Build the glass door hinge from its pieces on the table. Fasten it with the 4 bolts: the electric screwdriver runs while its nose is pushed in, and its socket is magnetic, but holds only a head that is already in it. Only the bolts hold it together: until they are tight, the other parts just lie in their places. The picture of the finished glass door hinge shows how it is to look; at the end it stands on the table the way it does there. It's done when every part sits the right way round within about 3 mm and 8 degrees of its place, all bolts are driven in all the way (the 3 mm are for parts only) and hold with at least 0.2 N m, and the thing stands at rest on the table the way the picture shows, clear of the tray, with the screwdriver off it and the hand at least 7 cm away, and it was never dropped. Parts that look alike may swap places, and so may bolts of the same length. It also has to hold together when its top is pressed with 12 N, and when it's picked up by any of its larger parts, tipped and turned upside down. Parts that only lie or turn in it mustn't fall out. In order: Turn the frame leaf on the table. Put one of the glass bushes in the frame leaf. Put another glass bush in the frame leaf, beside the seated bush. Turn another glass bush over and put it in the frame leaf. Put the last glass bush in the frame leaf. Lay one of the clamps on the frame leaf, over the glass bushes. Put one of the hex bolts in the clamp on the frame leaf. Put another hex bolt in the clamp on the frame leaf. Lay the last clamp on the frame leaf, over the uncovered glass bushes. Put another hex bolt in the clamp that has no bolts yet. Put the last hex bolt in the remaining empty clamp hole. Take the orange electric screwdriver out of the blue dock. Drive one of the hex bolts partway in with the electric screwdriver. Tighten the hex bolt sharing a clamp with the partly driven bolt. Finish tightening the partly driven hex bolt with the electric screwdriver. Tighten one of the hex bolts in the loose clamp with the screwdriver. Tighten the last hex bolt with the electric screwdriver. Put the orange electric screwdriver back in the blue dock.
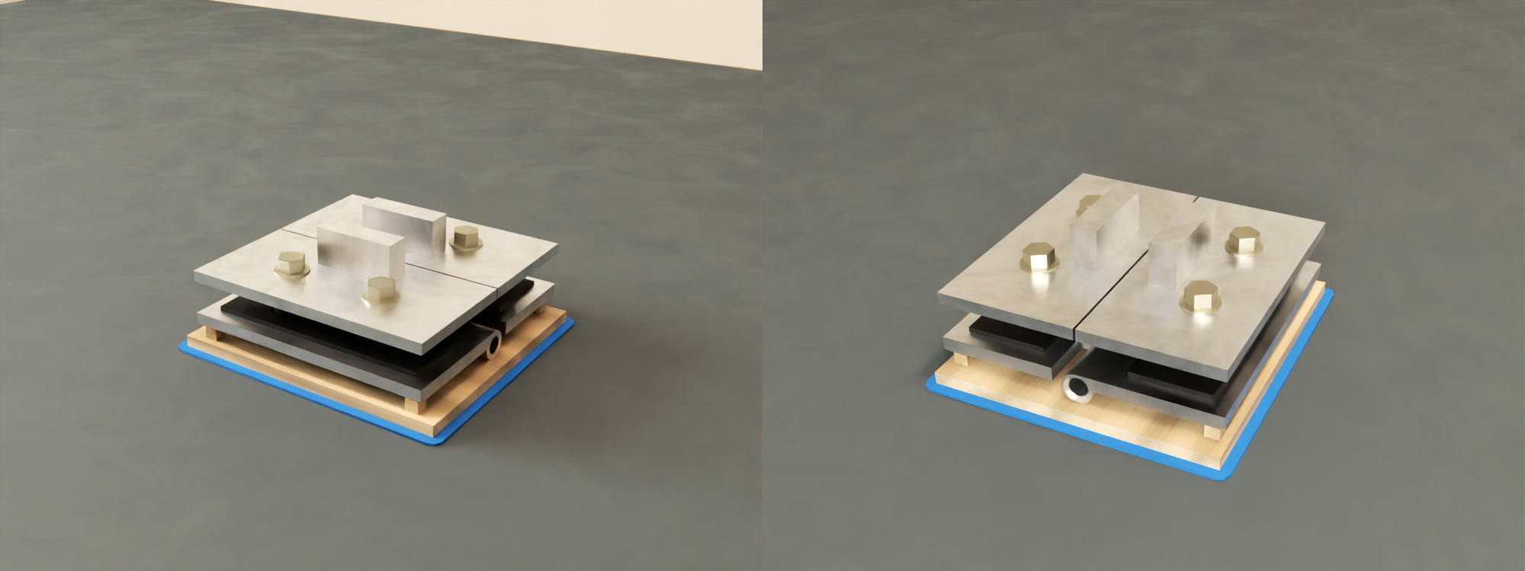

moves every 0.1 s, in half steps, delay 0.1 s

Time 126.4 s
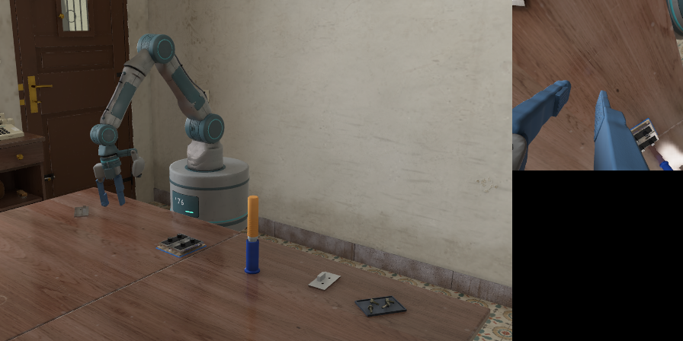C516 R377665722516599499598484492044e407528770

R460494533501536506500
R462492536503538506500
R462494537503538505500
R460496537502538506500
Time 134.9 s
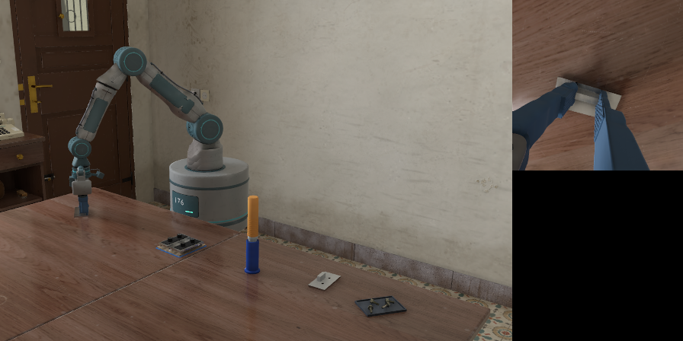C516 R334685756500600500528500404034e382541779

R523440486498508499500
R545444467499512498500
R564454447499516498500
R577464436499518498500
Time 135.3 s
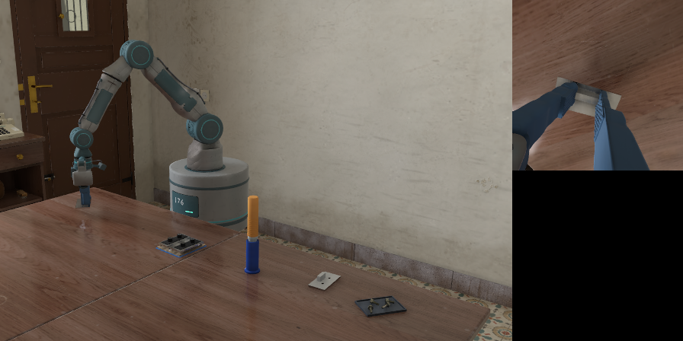C516 R339675752501600499523499403034e389534780

R584472439498520498500
R585478441498522498500
R584484438499524496500
R585486437498524496500
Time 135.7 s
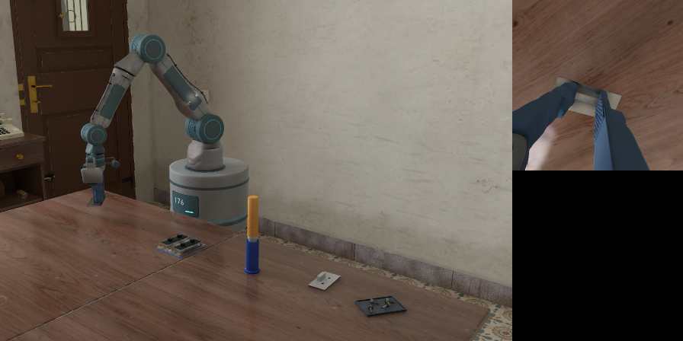C516 R356669739502600498508498400034e400529776

R582484437496526496500
R586482439496526496500
R587482441498526494500
R588484438499526494500
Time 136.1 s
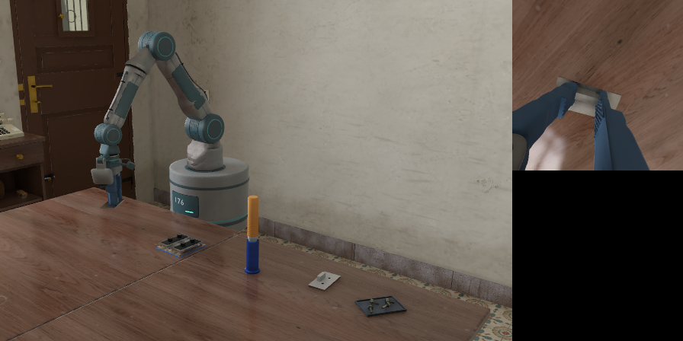C516 R374667726504600496489497401034e410527771

R587488434499526494500
R583492430497526495500
R581492431497526495500
R582496433498526494500
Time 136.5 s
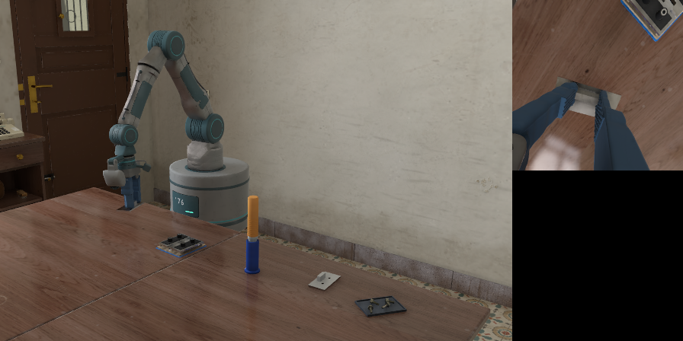C516 R392665712506600494470497405034e419526765

R582500434500524494500
R582502433500524496500
R582500435498524496500
R582500436497522495500
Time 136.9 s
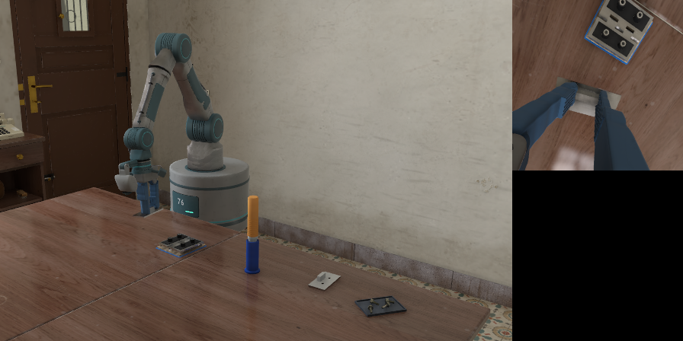C516 R409665697508599493453498412034e426528758

R582502438499520494500
R573514443500518496500
R560524450499514496500
R540528467498510497500
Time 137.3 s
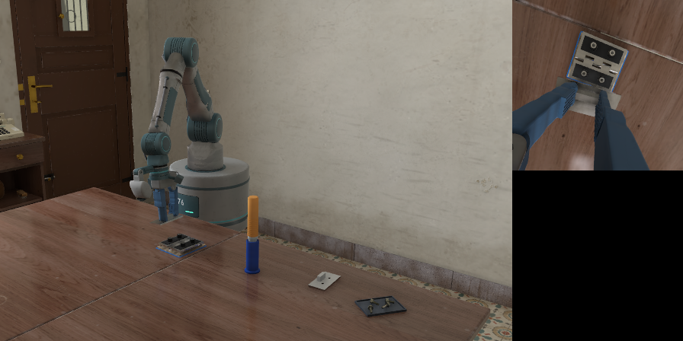C516 R427667684510599491440499420034e434532751

R520528484
R507518496499502498500
hold
hold
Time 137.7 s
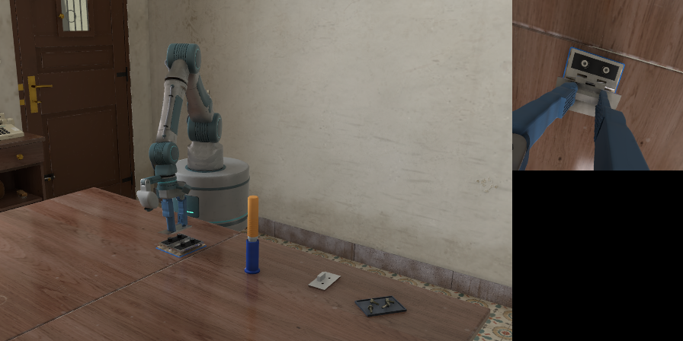C516 R433673679511599490436499423034e436536745

hold
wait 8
R500498503
R499506506500498500500
R498512507
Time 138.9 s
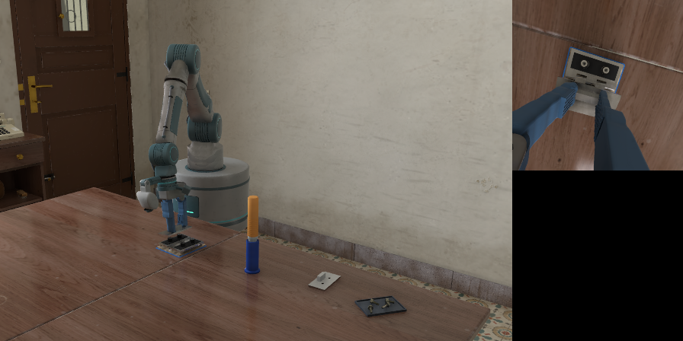C516 R432674679511599490436499423034e436537745

R499514506498498501500
R499510506
hold
hold
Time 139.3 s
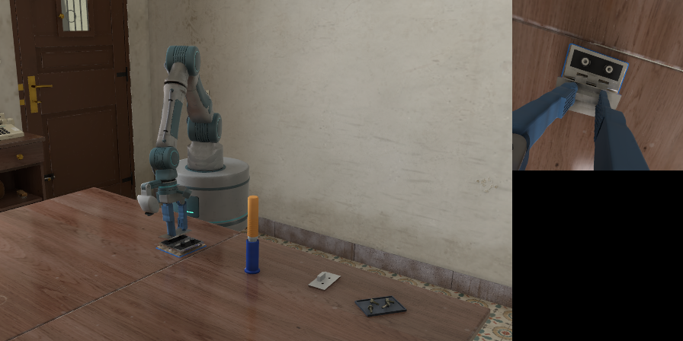C516 R432677680510599490437498422034e436538743

hold
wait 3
R500500503
R500502503
R501502502
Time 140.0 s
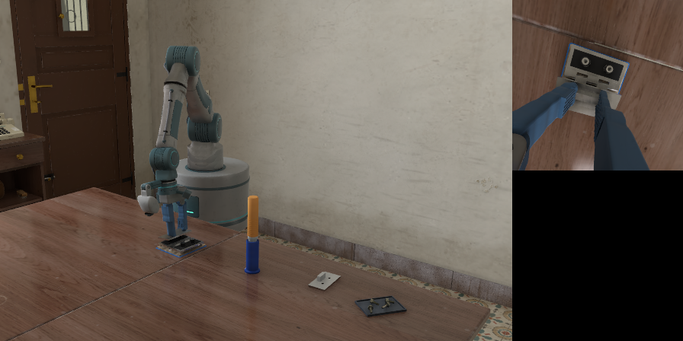C516 R432678680510599490437499422034e436538743

R501500502
hold
R503498500
hold
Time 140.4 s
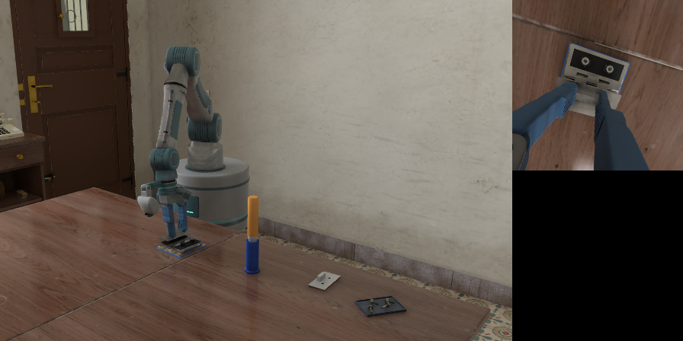C516 R432678680510599490437499422034e436539743

R503498500
R503498500
hold
hold
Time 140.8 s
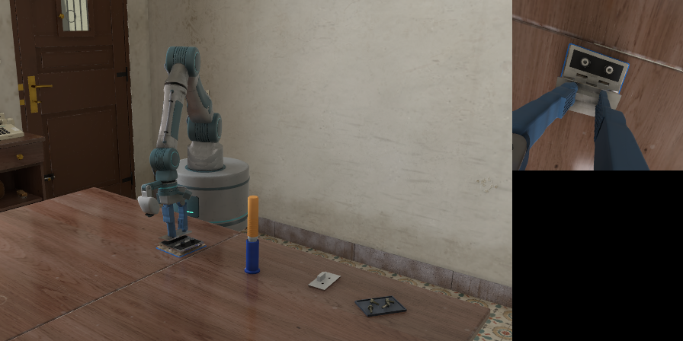C516 R433678679510599490437499422034e436539743

hold
R501498504502500503500
R502498503505500506500
R502498503505500506500
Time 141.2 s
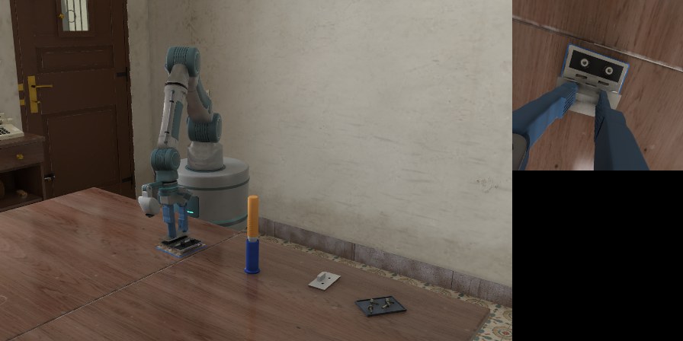C516 R433678679509599491437499422034e436539742

R501500502505500506500
R501500502507502505500
R501498502506502508500
R501498502505500506500
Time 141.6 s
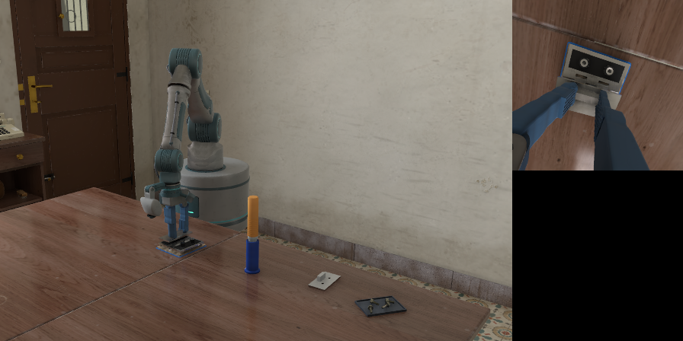C516 R433678679504600496437499422034e438540741

R503498503505500506500
R501498502
R500498503
R498496504500500500500
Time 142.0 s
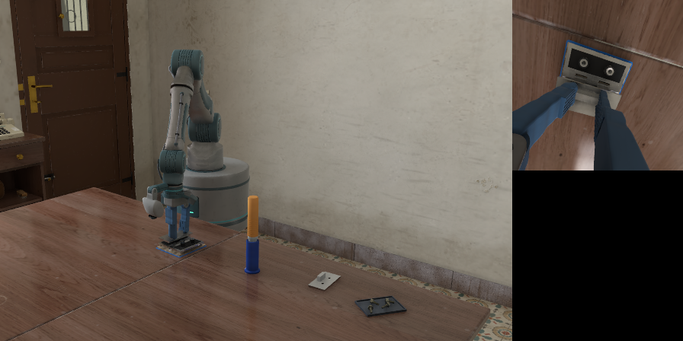C516 R433678679500600499437499422034e440541740

R497498505
R497498505
R495498507
hold
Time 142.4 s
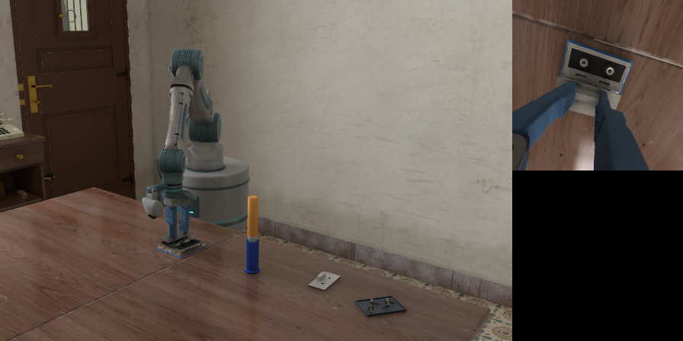C516 R433678679500600499437499422034e440541740

R495498507
R497498505
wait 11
R497498505500500500514
R497500505500500500504
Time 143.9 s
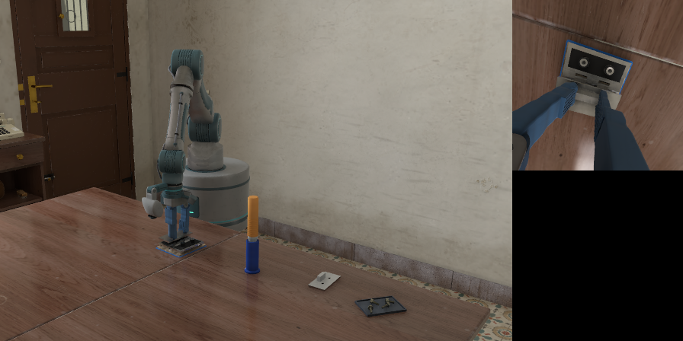C516 R433678679500600499437499422034e440541740

hold
hold
R500500503501500502505
hold
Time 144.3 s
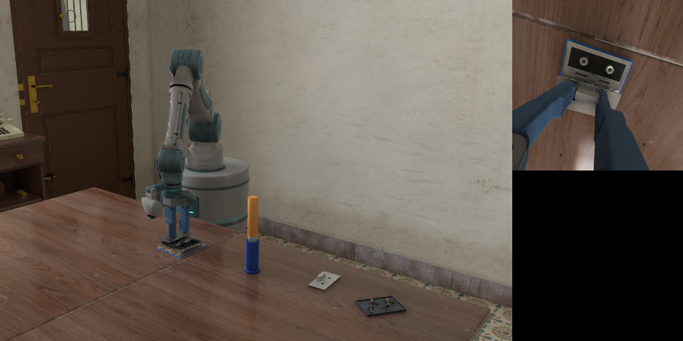C516 R433678679500600499437499422037e440541740

R498500501
R498494501
R497486500
R500470500
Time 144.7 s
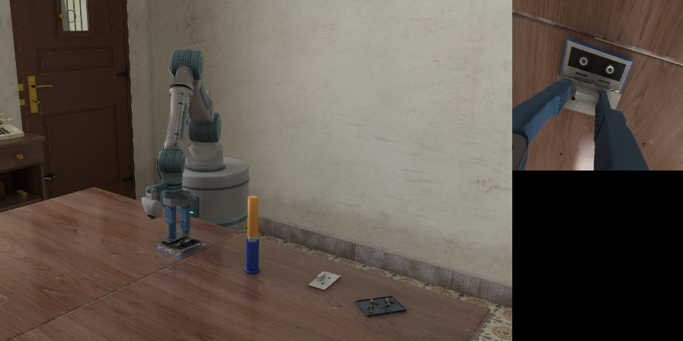C516 R433678679499600499437499422044e440541740

R501454502
R503450503
R499456506
R499472506
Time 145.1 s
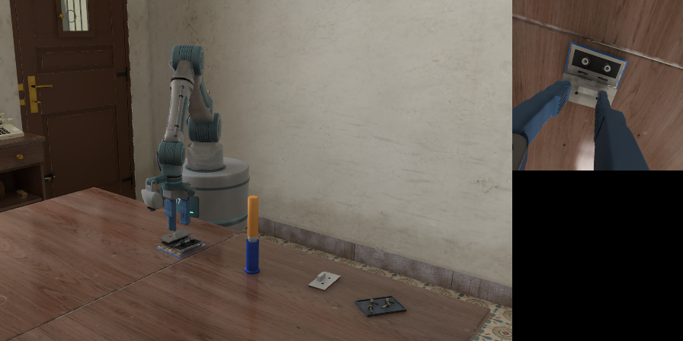C516 R433669679499600499437499422044e440536745

R500486503
hold
hold
hold
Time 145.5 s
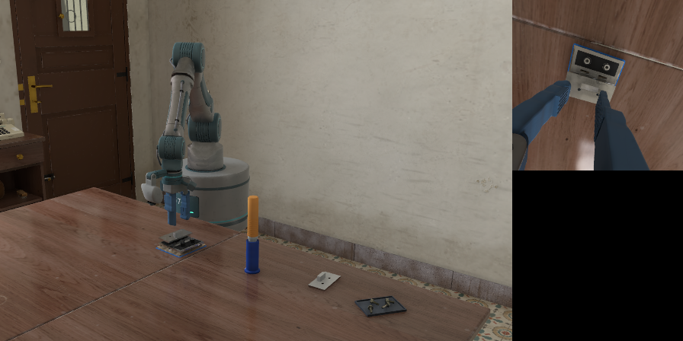C516 R433667679499600499437499422044e440535746

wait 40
R508494504499496498472
R524490504499492498500
R548484505500486500500
R569478505500480500500
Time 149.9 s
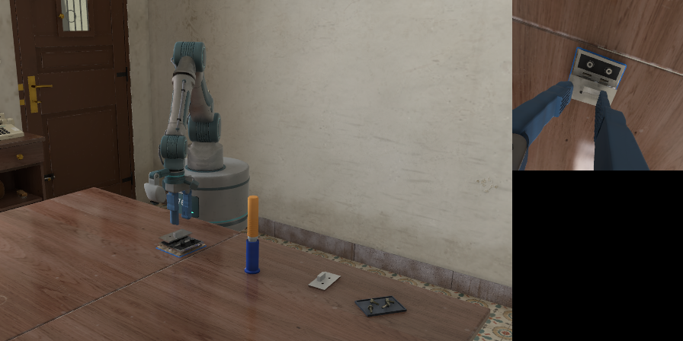C516 R436666679500600499440499420026e441535746

R586472503500472500500
R594472501500466500500
R598470498499464498500
R596468500501464497500
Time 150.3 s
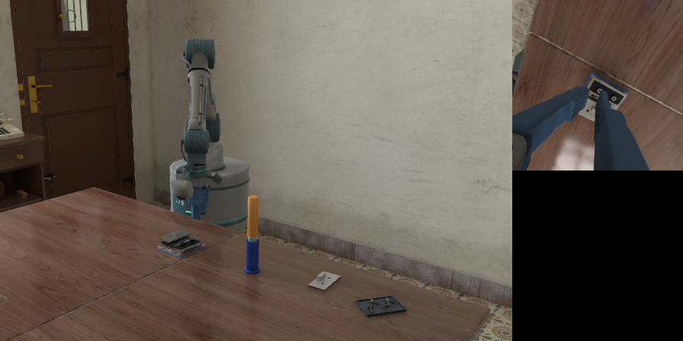C516 R455661679499600499459499409016e450532749

R593468501501462497500
R593472501499462498500
R594470503500464498500
R594468505500464498500
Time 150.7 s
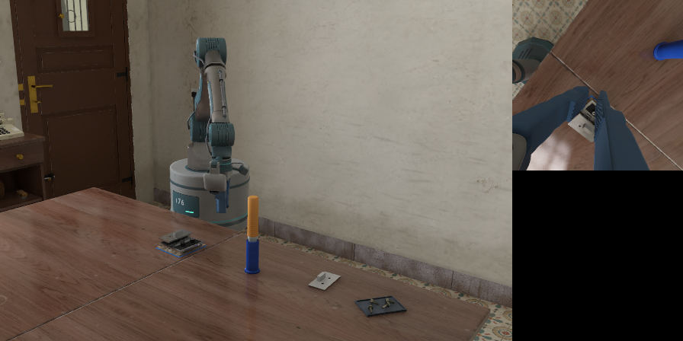C516 R478654679500600499489499401016e462531752

R593468504500466498500
R588470502500470498500
R574474501500476498500
R552482502500484498500
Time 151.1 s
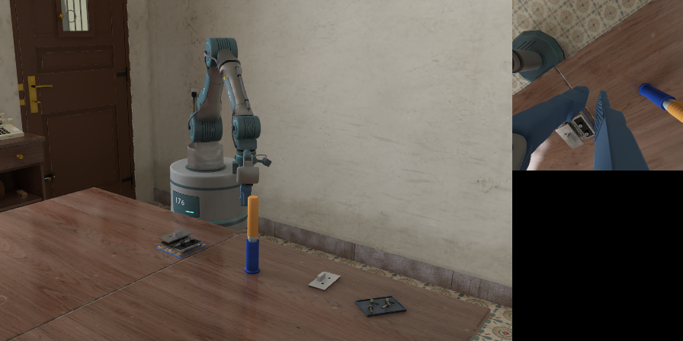C516 R494649679501600499509499400016e468531754

R528490501500492498500
R510494501
hold
hold
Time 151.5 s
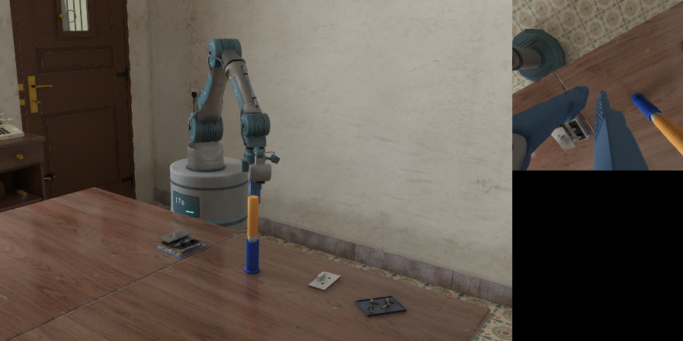C516 R500647679501600499515499401016e471532754

hold
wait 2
B500505500
B500513500
B500522500
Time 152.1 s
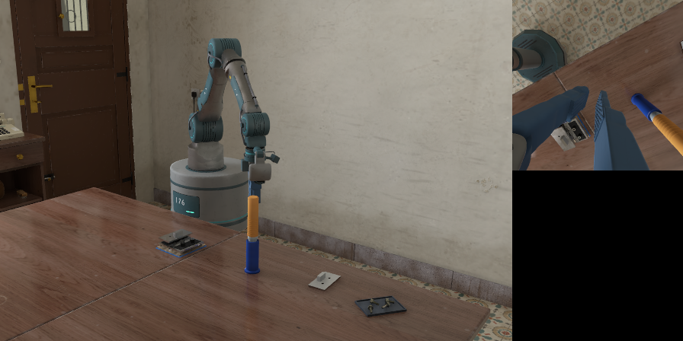C516 R501647678502600499515499401016e471532753

B500531501
B501539501
B501547501
B500553501
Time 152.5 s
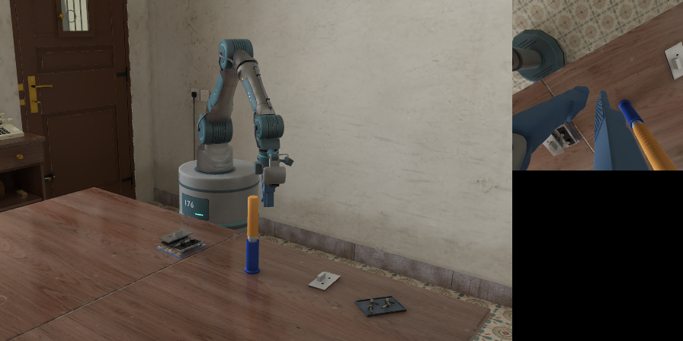C516 R513647670502600499515499401016e481532746

B500559501
B501563501
B501567501
R500498502 B501570501
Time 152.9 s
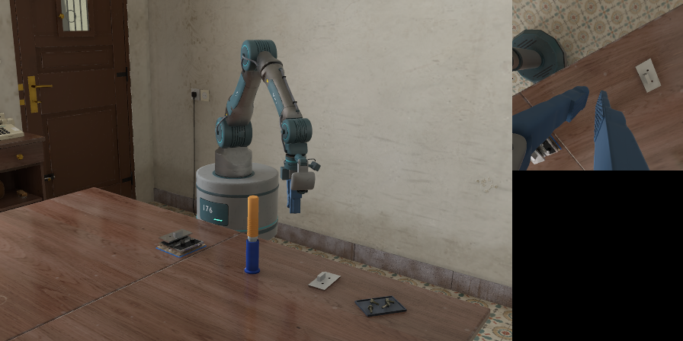C516 R534647655501600499515499401016e501532732

B501572502
B500572502
B500571501
B501569501
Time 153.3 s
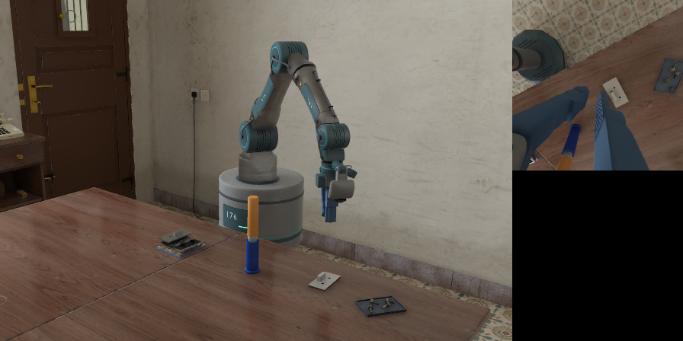C516 R562647635501600499516499401016e532532709

B501566502
B500562502
B500557501
B501550500
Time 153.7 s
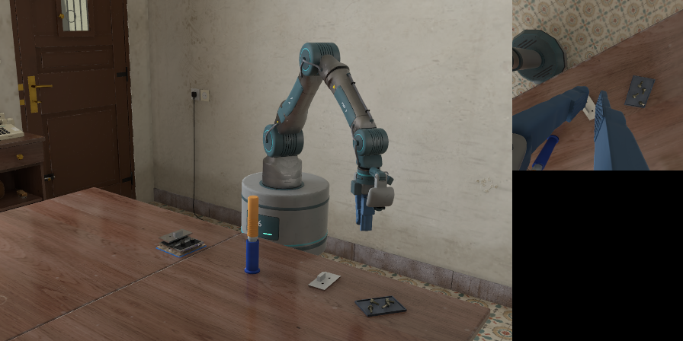C516 R582647621501600499516499401016e549532697

B501543501
B500535501
B500527500
B500519500
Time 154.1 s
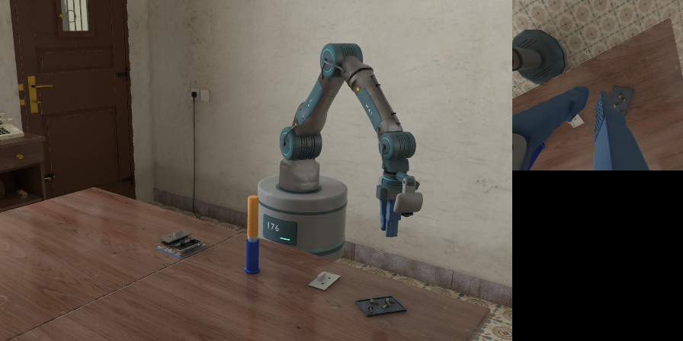C516 R596647611501600500516499401016e565531686

B500510500
hold
hold
hold
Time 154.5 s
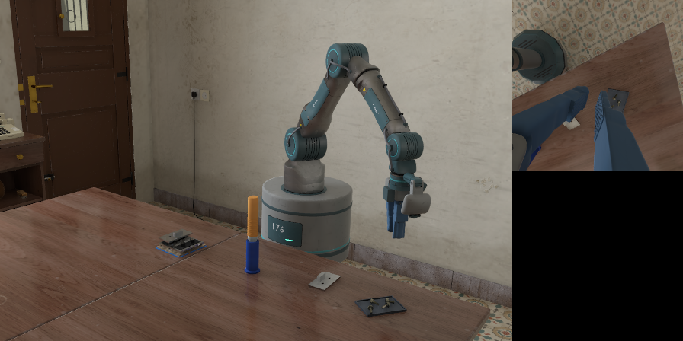C516 R599647609501600499516499401016e569531683

hold
hold
hold
hold
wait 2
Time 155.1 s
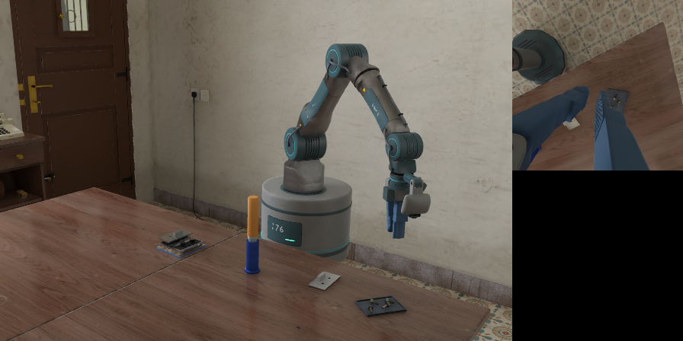C516 R599647609501600499516499401016e569532683

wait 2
R500498502
R494508497
R488520488
R477536478
R466548470500502500500
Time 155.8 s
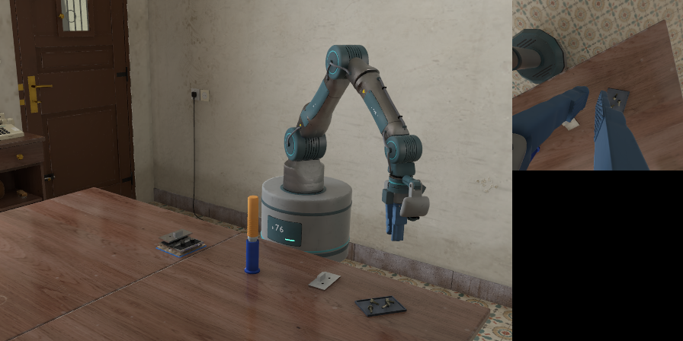C516 R598650607501600499516499401016e569533682

R461560465
R462566461
R465562462498502502500
R471554463
